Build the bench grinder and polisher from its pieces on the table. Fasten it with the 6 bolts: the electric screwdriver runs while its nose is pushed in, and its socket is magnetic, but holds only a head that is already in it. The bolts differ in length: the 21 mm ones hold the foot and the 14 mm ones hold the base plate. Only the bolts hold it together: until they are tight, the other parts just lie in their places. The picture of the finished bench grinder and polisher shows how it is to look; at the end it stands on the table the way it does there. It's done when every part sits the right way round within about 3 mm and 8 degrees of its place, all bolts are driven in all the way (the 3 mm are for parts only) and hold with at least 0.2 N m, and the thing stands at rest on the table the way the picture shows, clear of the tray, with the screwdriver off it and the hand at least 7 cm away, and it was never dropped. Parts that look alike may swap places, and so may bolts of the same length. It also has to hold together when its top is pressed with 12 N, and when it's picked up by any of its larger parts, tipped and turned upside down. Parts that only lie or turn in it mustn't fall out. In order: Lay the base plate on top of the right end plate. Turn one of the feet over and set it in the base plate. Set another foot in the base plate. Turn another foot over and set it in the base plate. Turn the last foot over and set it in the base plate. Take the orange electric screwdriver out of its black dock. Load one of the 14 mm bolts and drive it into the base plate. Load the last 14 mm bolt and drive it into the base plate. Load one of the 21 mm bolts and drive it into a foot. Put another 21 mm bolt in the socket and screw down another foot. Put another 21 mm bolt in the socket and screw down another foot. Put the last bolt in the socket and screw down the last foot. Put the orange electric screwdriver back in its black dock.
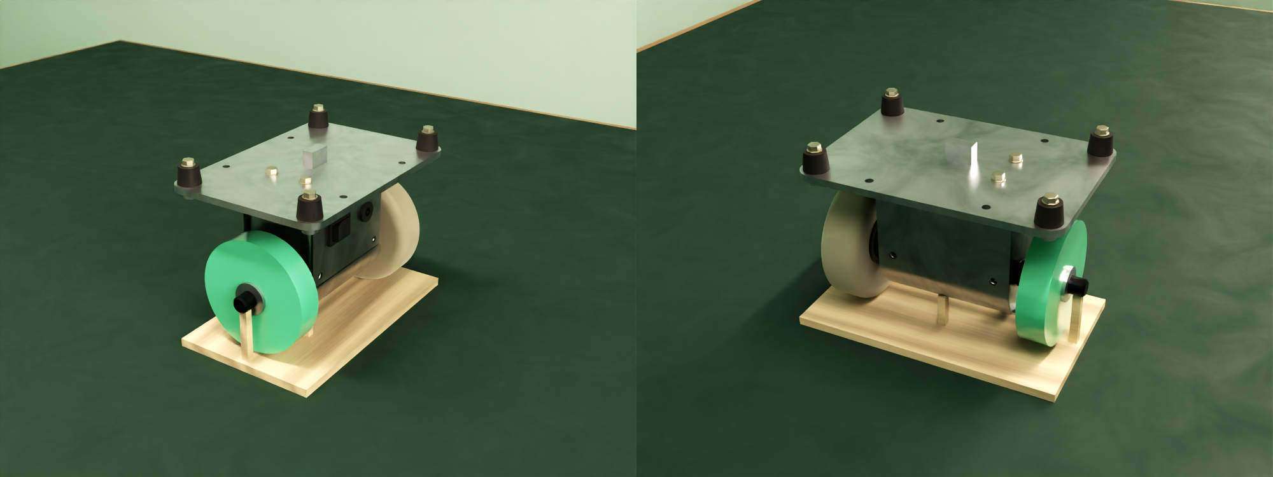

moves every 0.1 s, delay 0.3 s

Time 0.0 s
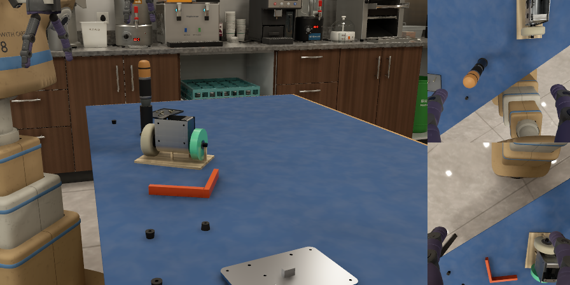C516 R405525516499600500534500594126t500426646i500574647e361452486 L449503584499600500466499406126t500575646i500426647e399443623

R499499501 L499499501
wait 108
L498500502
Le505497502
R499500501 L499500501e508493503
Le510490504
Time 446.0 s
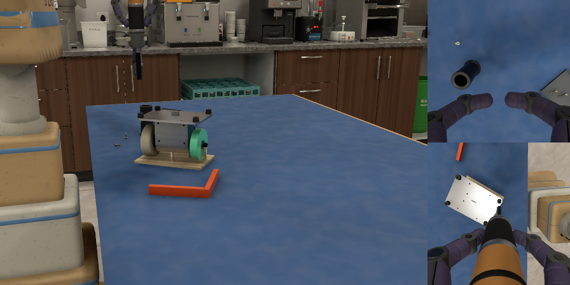C516 R452505535500600500401500484030t500477646i500523646e451422483 L436550625501600501473499596013t500515630i500486630e409458665

hold
hold
hold
hold
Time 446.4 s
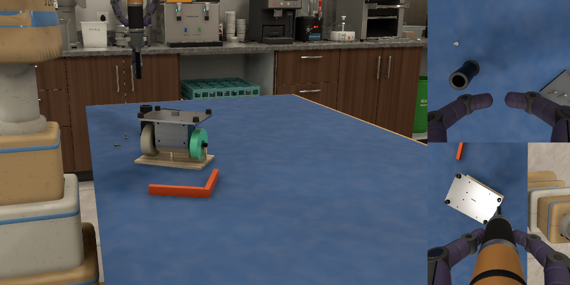C516 R452505536501600499401500484030t500477646i500523646e451422482 L435550626501600500473500596013t500515630i500486630e409458664

hold
hold
hold
hold
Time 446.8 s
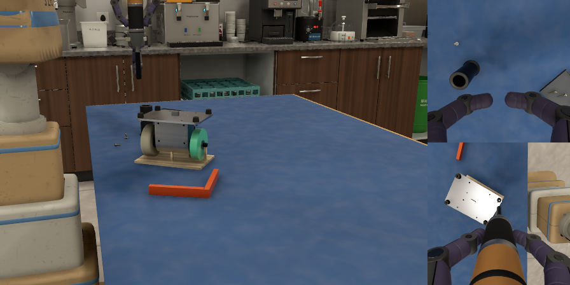C516 R452505536501600499401500484030t500477646i500523646e451422483 L435550626501600500473500596013t500515630i500486630e409458664

L499499498
L498501495500499500500
L497504489500498500500
L495510478500495500500
L492517467500492500500
L490522459500490500500
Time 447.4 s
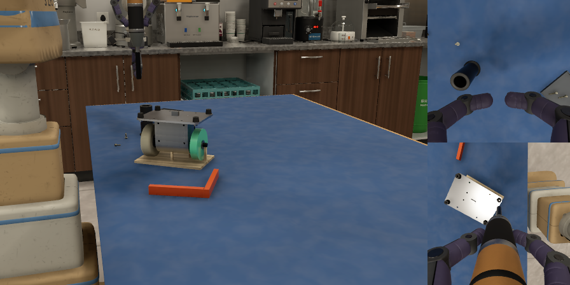C516 R452505536501600499401500484030t500477646i500523646e451422483 L435551624501600500472500596013t500515630i500486630e409458664

L489526453500490500500
L490526452500489499500
L491525452500489499500t500499500
L491524452500489500500e517523456
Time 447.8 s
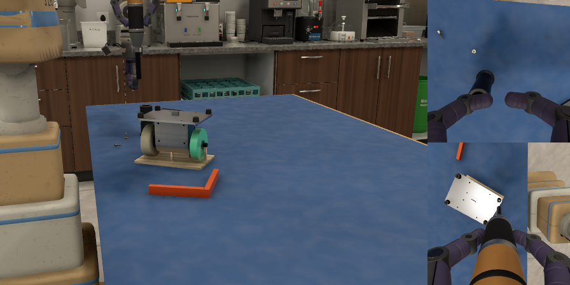C516 R452505536501600499401500484030t500477646i500523646e451422483 L432559610500600501460499592013t500515630i500486630e417464656

L491524454500490500500
L491525455500490499500
L491525458499490499500i500501500
L493523470499493499500
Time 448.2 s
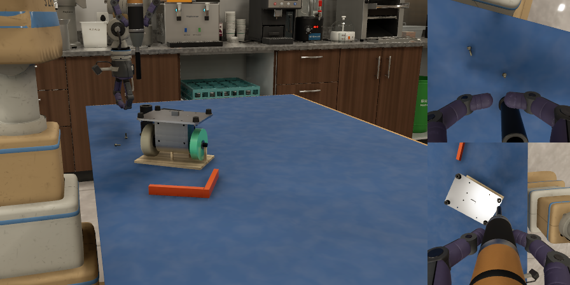C516 R452505536500600499401500484030t500477646i500523646e451422483 L429571589500600501446499584012t500514630i500486630e426475638

L496518484499496499500
L497511494
L499504499
L499501500500500500500
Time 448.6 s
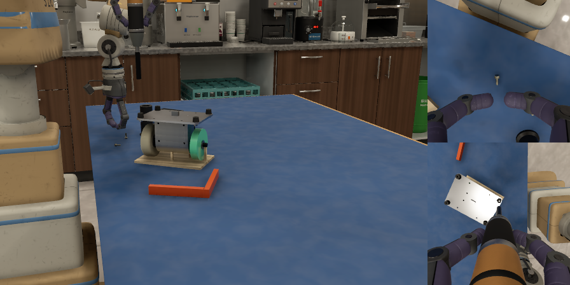C516 R452505535501600499401500484030t500477646i500523646e451423483 L426581574500600501436499577011t500514630i500486630e428486621

hold
hold
L499498501
hold
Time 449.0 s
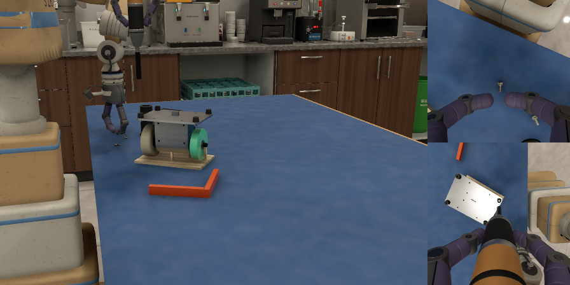C516 R452505536500600499401500484030t500477646i500523646e451423483 L426584573500600501435499576011t500514630i500487630e428488619

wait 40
L499500501
L500502501
L501508502500498500500
L502515503500496500500
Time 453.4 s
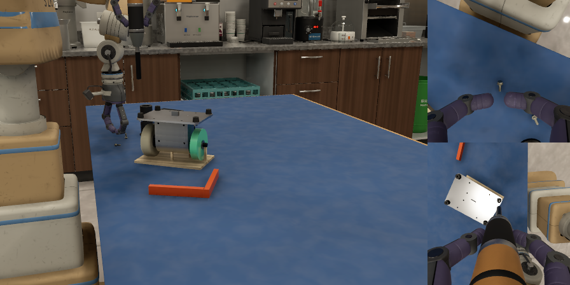C516 R452505536500600499401500484030t500477646i500523646e451423483 L426584573500600501436499576011t500514630i500487630e428488619

L501518503
L500516502500498499500
L499511501
L499505501e499501499
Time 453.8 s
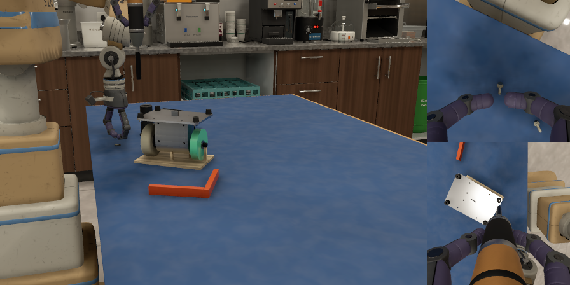C516 R452505536500600499401500484030t500477646i500523646e451423483 L427589574500600501433499574011t500514630i500487630e427491619

hold
hold
hold
L499499501
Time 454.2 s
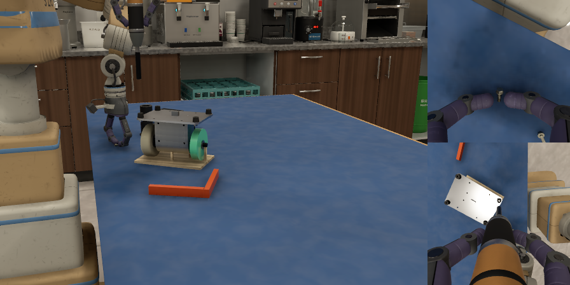C516 R452505536501600499401500484030t500477646i500523646e451422483 L427593574500600501432499573011t500514630i500487630e426494619

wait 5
L499499500
L499500500
Lt500495500i500504500
hold
Li500505500
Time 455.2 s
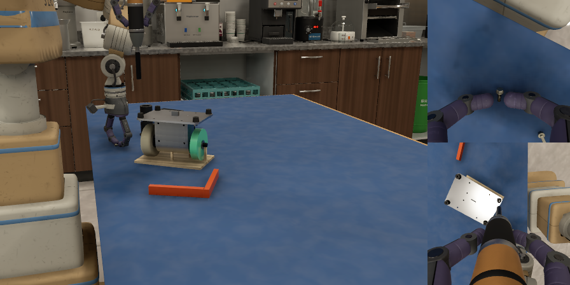C516 R452505536500600499401500484030t500477646i500523646e451422483 L427593574500600501432499573011t500514630i500487630e426494619

Lt500496500i500505500
Li500505500
Lt500496500i500504500
Lt500500499i500503498
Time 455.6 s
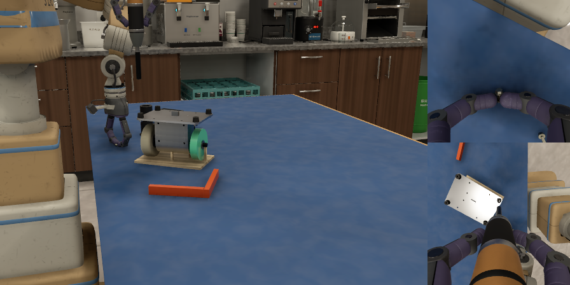C516 R452505536500600499401500484030t500477646i500523646e451422483 L427594574500600501432499573002t500509630i500491630e426494619

Lt500499498i500505497
hold
Lt500496498i500506497
hold
